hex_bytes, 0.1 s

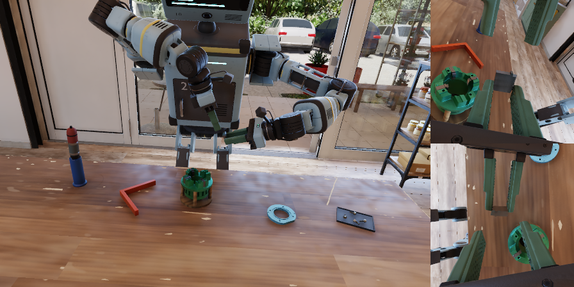R 20 334 837, 37 92 12, 14 8 -99, 45. L 67 390 846, -90 36 23, 16 -21 96, 23. Base. Camera 609, 2 44 90, 100 -5 0

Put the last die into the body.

81D7FF80E80182592A9F4800800800800800800FDD800800800
